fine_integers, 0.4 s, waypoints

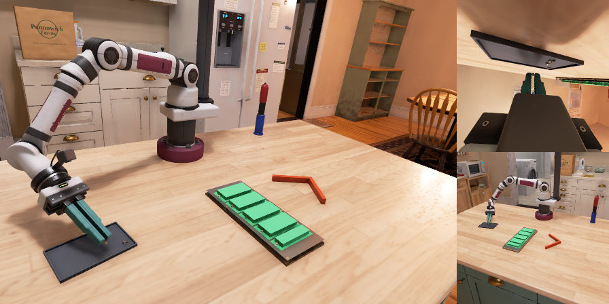R 374 -362 37, 79 39 -48, -46 89 -4, 6. Camera 863 -447 431, -73 56 -39, 58 81 9
37388,-36213,3715,-5196,20136,2527,603

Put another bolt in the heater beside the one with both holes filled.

39708,-26317,4555,-8804,21666,1926,2
